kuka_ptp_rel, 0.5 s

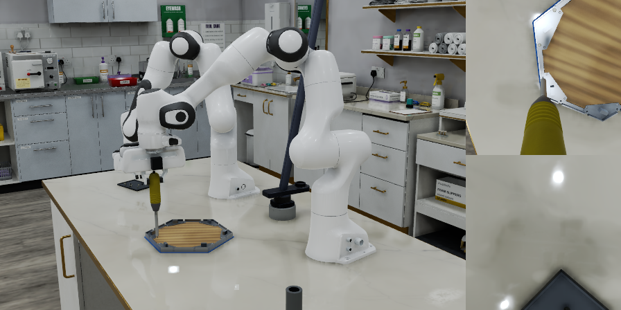R joints -29 11 -9 153 21 26 64, 357 -597 66, -4 19 -98, 85 -51 -13, 10. L joints -80 -18 113 125 23 50 -77, 509 45 229, 0 -1 -100, -100 10 0, 34. Camera 1062 1658 707, -45 -86 -23, -89 46 -2

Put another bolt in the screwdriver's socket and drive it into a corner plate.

R: PTP_REL {A1 -0.15, A2 5.62, A3 -3.17, A4 -0.89, A5 -1.50, A6 -12.24, A7 3.69}
L: GRIP(27.1)
